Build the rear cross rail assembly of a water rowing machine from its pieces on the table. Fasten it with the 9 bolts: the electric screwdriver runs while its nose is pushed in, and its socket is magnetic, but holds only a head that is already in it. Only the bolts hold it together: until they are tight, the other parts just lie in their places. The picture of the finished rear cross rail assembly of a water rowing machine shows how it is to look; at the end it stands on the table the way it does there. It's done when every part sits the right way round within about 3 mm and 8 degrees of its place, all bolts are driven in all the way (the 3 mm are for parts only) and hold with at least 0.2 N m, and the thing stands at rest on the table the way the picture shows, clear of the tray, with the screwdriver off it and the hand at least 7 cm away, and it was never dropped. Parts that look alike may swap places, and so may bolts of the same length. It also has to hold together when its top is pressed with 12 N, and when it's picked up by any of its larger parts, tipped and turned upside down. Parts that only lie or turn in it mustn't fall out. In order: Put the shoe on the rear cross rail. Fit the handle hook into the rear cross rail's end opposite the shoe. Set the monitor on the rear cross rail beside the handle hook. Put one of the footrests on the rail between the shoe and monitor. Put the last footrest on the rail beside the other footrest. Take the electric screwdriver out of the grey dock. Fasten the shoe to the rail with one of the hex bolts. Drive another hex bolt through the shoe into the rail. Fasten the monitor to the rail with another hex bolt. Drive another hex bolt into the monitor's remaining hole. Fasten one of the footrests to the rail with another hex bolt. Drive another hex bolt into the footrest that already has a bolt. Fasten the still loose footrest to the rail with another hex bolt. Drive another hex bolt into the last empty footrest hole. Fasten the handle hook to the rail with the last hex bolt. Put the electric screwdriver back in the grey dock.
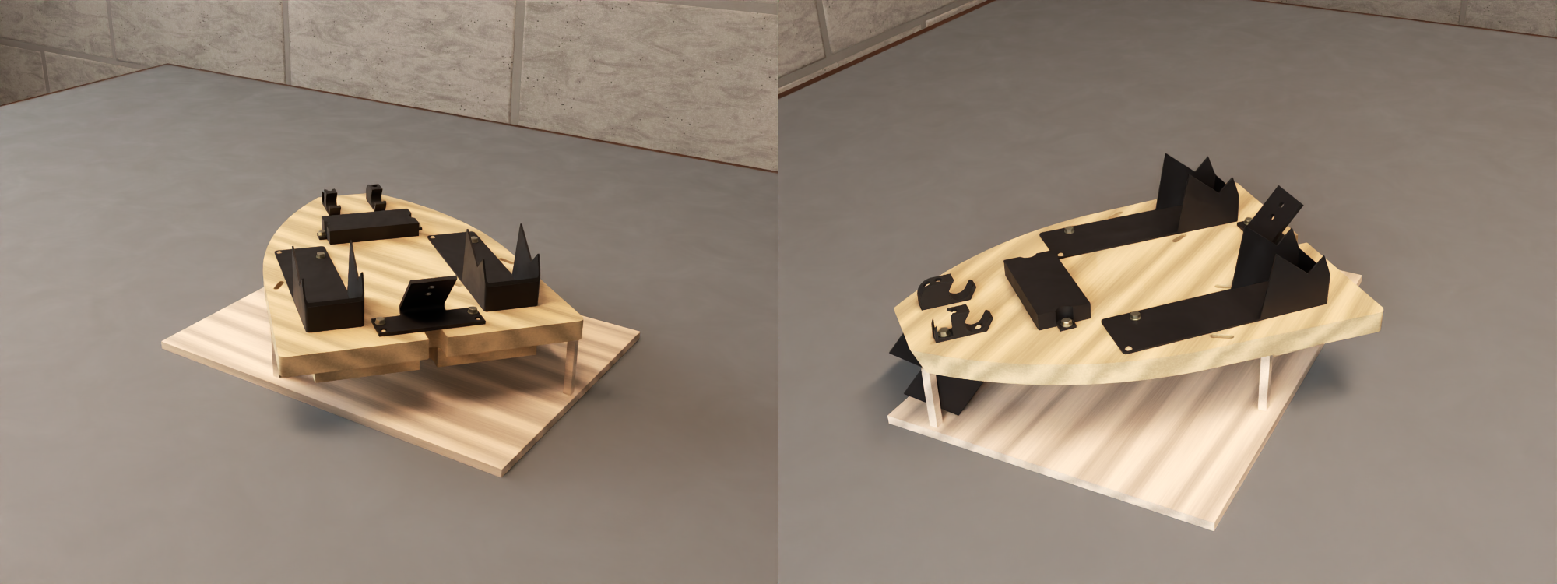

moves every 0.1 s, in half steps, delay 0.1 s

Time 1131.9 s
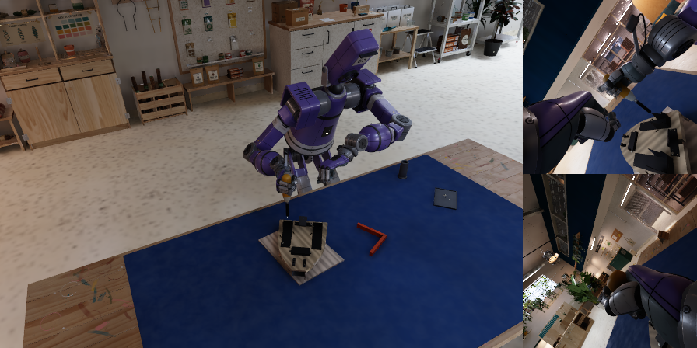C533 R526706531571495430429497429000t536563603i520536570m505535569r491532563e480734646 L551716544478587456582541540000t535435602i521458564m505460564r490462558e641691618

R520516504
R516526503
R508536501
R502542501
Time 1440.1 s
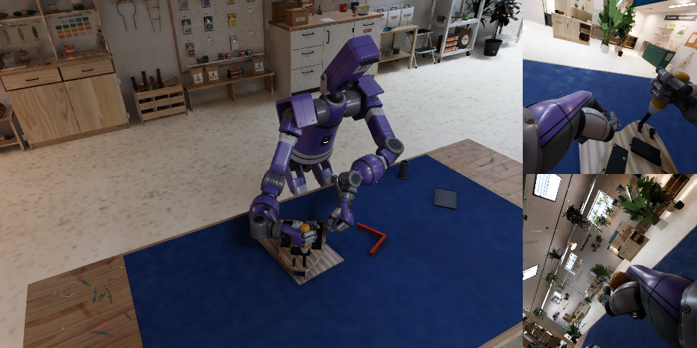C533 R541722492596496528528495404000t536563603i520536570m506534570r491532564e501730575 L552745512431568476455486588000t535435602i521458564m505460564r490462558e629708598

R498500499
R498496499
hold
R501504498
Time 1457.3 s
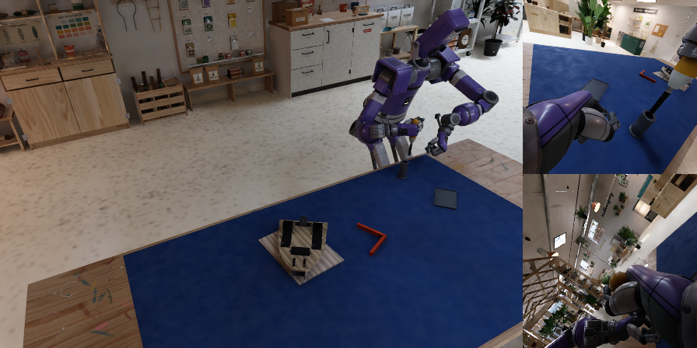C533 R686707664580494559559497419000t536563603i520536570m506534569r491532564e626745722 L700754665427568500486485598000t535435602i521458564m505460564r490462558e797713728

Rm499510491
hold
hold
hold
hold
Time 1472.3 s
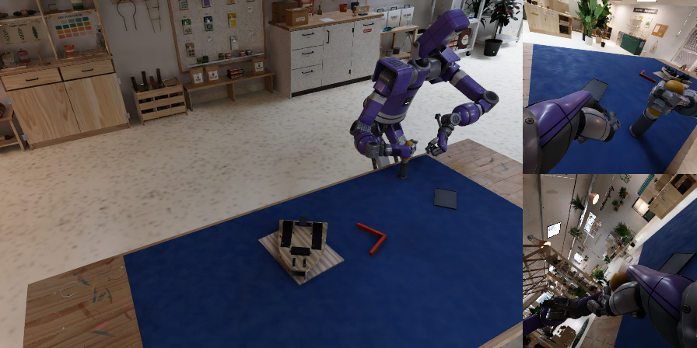C533 R682738662581505559559497420000t536563603i519535570m505534569r491532564e628747726 L700754665427568500486485598000t535435602i521458564m505460564r490462558e797712728

R499508502506498496500
R502506501502496494500r499509488
R502504501497494497500
R503502499493496502500
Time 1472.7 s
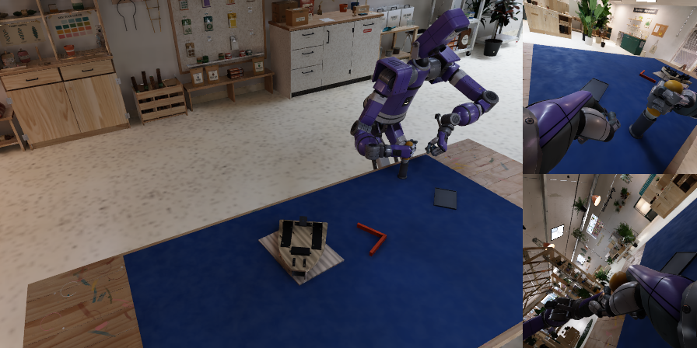C533 R681738662579504561561495421000t536563603i520536570m506534569r491532563e629747725 L700754665427568500486485598000t535435602i521458564m505460564r490462558e797713728

R503500499492498506500
R500500500493502508500
R500500500498504508500
R498502499503504505500
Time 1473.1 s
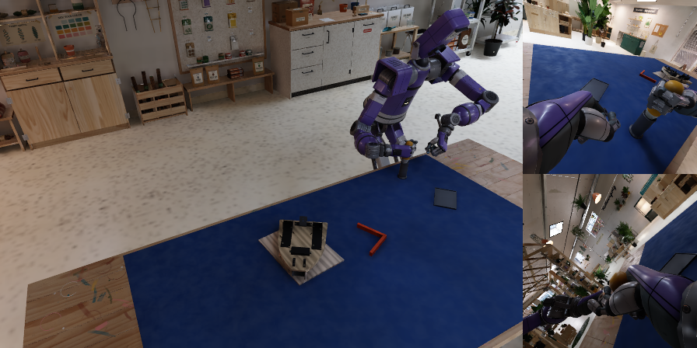C533 R682738662580507560561496421000t536563603i520535570m506534569r491532564e628747725 L700755665427568500486485598000t535435602i521458564m505460564r490462558e797713728

R497504501506504502500
R499506502507502498500
R499508502506498496500
R501506503502496494500
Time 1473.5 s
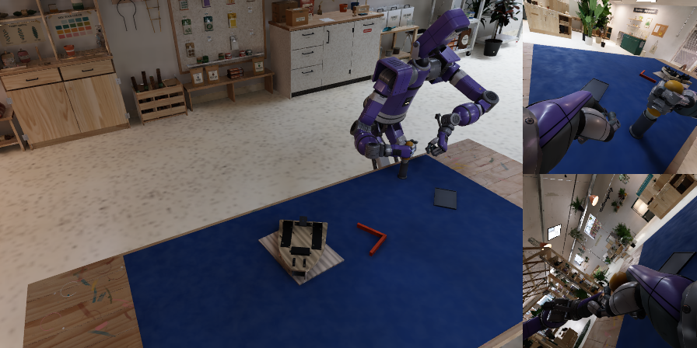C533 R682737662580503559560497420000t536563603i520535570m505534569r491532563e628747726 L700754665427568500486485598000t535435602i521458564m505460564r490462558e797712728

R502504501496494499500r500509489
R503502499493496502500
R503500499492498506500
R500498500493502508500
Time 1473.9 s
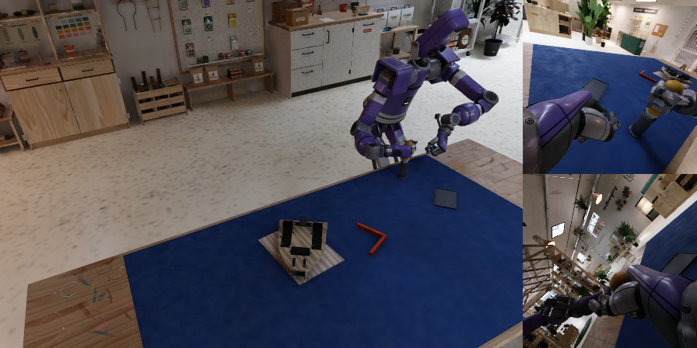C533 R682738662579505561561495421000t536563603i520536570m506534569r491531563e629747725 L700755665427568500486485598000t535435602i521458564m505460564r490462558e797713728

R500500500498504508500
R500502500503504505500
R497504501506504502500
R499506502506502500500
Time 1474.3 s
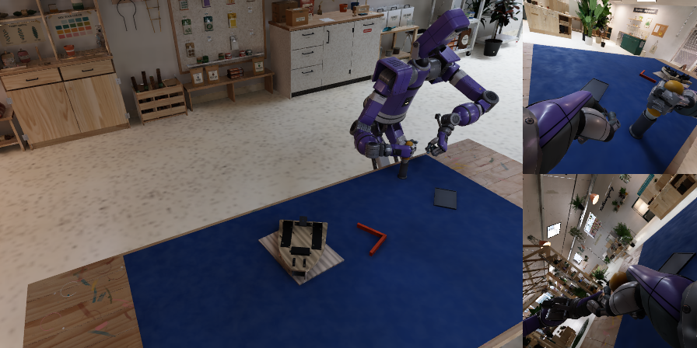C533 R682738662580506559559497420000t536563603i519535570m505534569r491532564e628747726 L700754665427568500486485598000t535435602i521458564m505460564r490462558e797712728

Ri502509488
R499506504504500501500
hold
hold
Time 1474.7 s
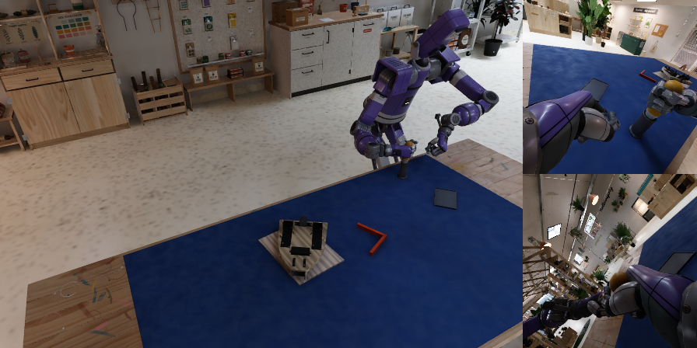C533 R682738662580504560560497420000t536563603i520536570m505534569r491532564e628747726 L700755665427568500486485598000t535435602i521458564m505460564r490462558e797713728

R499508504i500504496m500503497r499503497e461480510
Rt499497504i500500506m500503501
Rt496481516i501505531m500504516r499500506
Rt491454523i502532552m499529545r499512536
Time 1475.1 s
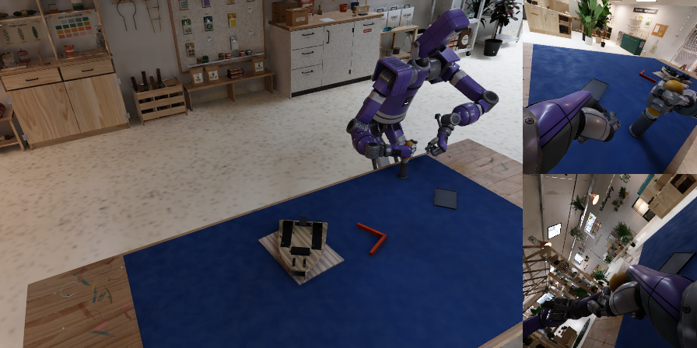C533 R682738662580505560560497420000t536561605i520535574m505534572r490532566e623744726 L700754665427568500486485598000t535435602i521458564m505460564r490462558e797713728

Rt483438517i504566547m499558552r497547555
Rt486447506i501560525m499565536r499571546
Rt488466497i500538500m499544511r501556520
Rt493485496i498514496r498527501
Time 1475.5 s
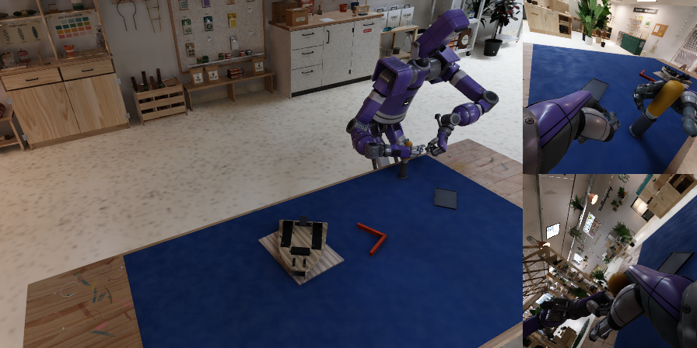C533 R681738662580505559559498420082t521498626i522596627m504594627r489586624e623744726 L700755665427568500486485598000t535435602i521458564m505460564r490462558e797713728

Rm500508499r499513498
hold
R496502501i500501500
R485502495503502497500
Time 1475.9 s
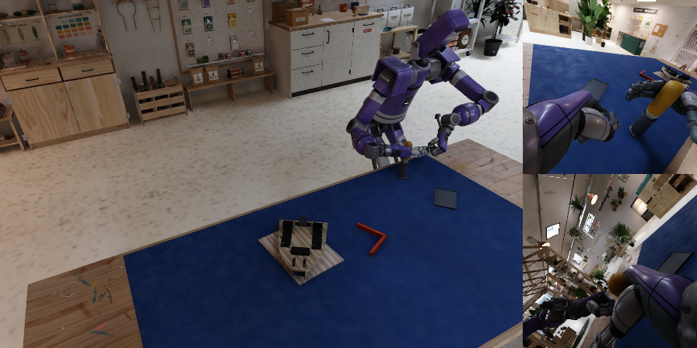C533 R681738662580505559559498420096t515488623i521606624m504606626r488606622e623744726 L700755665427568500486485598000t535435602i521458564m505460564r490462558e797713728

R478496489
R478486484501500496500
R482468484
R485448487
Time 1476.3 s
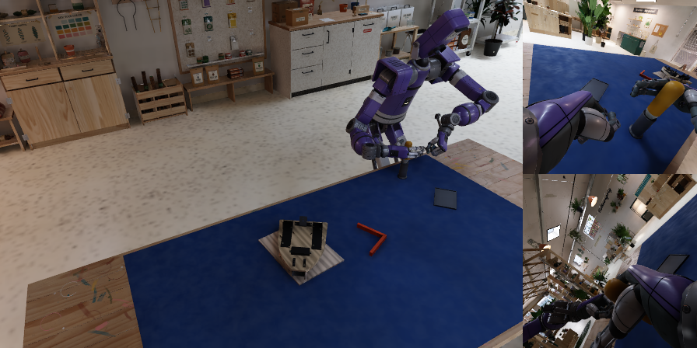C533 R677736659581503559559498419096t515488623i521606624m504607626r488607622e622743724 L700754665427568500486485598000t535435602i521458564m505460564r490462558e797713728

R488434492
R489428494
R490428492
R490430491
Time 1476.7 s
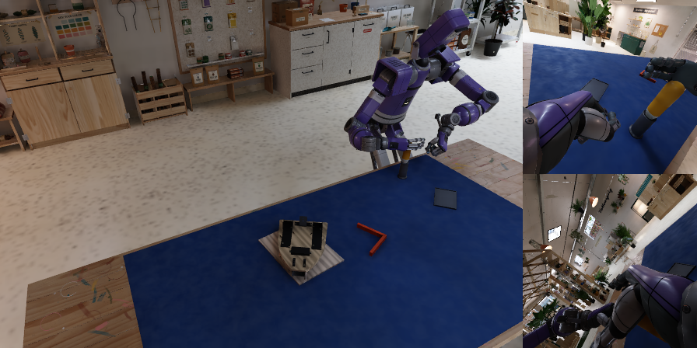C533 R675723657581503559559498419096t515488623i521606624m504607626r488607622e619740721 L700754665427568500486485598000t535435602i521458564m505460564r490462558e797713728

R492440491
R494454494
R495474496
hold
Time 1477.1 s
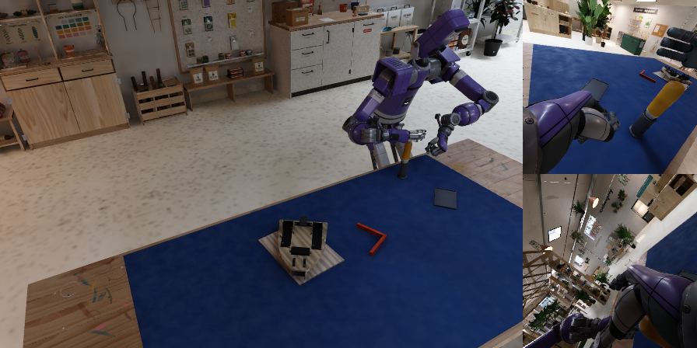C533 R673711656581503559559498419096t515488623i521606624m504607626r488607622e616737717 L700754665427568500486485598000t535435602i521458564m505460564r490462558e797713728

R500498500
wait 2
Lt500500501i499502503
Lt499512511i499508521m500501510r500502504
Lt496533521i500491550m500492538r500503524
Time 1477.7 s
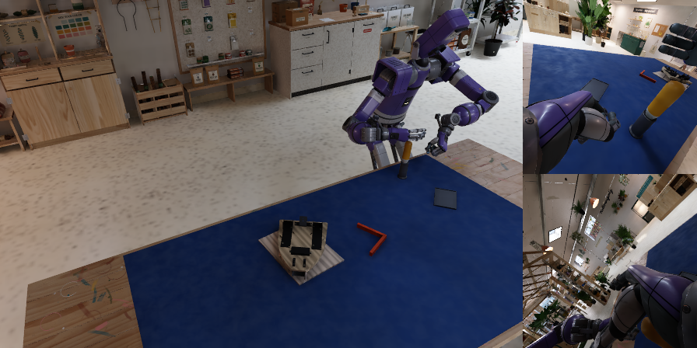C533 R673711656581502559559498419096t515488623i521606624m504607626r488607622e615736717 L700754665427568500486485598000t535436603i520459566m505460564r490462558e797713728

Lt490557522i502454559m499464556r499477556
Lt484559511i504432540m500441548r498439558
Lt486546500i502445510m500443524r498436537
Lt489524495i499474496m498471505
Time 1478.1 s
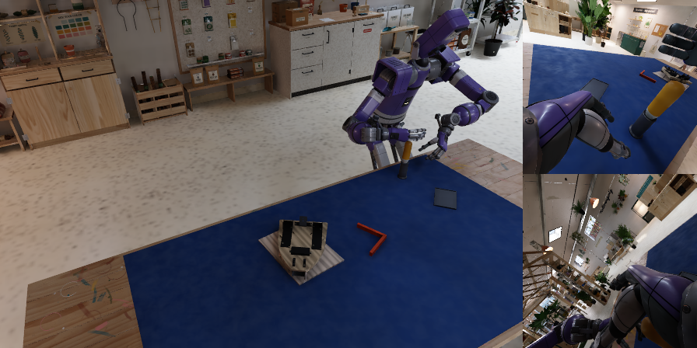C533 R673711656581502559559498419096t515488623i521606624m504607626r488607622e615736717 L700755665427568500486485598068t523496627i523409628m505418625r488427621e797713728

Lt494510497i498492497m499485499r500482498
Lr500489498
hold
Lm500498500
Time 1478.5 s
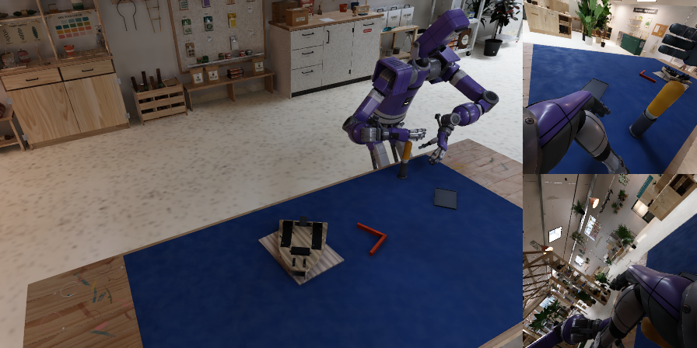C533 R673711656581502559559498419096t515488623i521606624m504607626r488607622e615736717 L700754665427568500486485598096t515512623i521399626m504395625r488395622e797713728

hold
hold
hold
hold
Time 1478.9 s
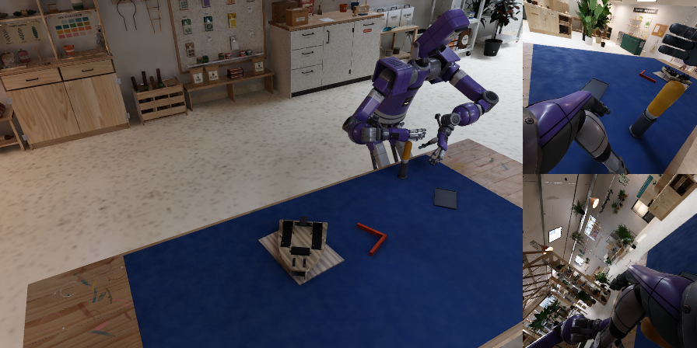C533 R673711656581502559559498419096t515488623i521606624m504607626r488607622e615736717 L700754665427568500486485598096t515512623i521399626m504394625r488393621e797713728

hold
hold
hold
hold
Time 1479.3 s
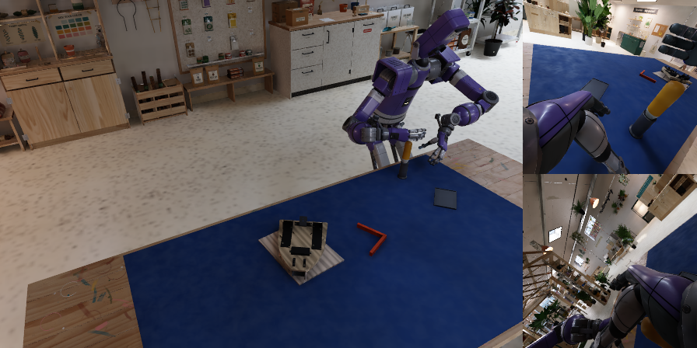C533 R673711656581502559559498419096t515488623i521606624m504607626r488607622e615736717 L700755665427568500486485598096t515512623i521399626m504394625r488393621e797713728

done
